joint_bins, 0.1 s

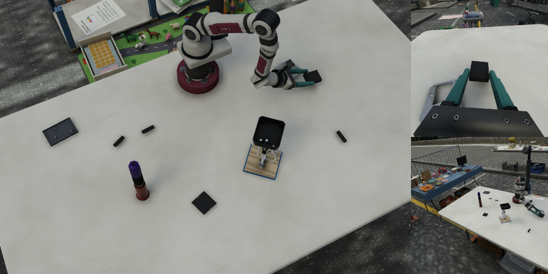R joints -33 53 131 105 80 -19, 235 364 61, 5 90 -43, 99 -11 -11, 47. Camera 1059 -482 1519, -45 22 -87, 45 90 -1

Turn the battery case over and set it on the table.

146 124 134 109 132 143 119
